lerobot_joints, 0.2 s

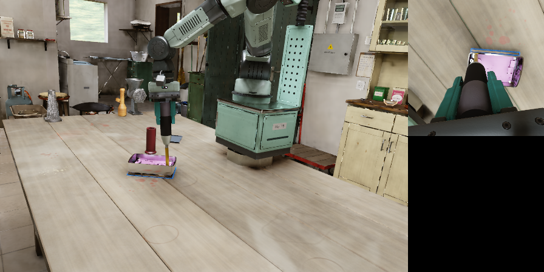R joints -48 50 -63 118 61 58 63, 407 0 195, -5 8 -100, 92 -39 -8, 36. Camera 884 850 420, -58 -77 -27, -81 58 8
{"j1.pos": -47.9, "j2.pos": 50.5, "j3.pos": -62.9, "j4.pos": 117.9, "j5.pos": 60.6, "j6.pos": 58.0, "j7.pos": 63.2, "grip.pos": 39}

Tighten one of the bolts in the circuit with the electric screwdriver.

{"j1.pos": -47.9, "j2.pos": 50.6, "j3.pos": -62.5, "j4.pos": 118.2, "j5.pos": 61.2, "j6.pos": 57.4, "j7.pos": 62.8, "grip.pos": 0}
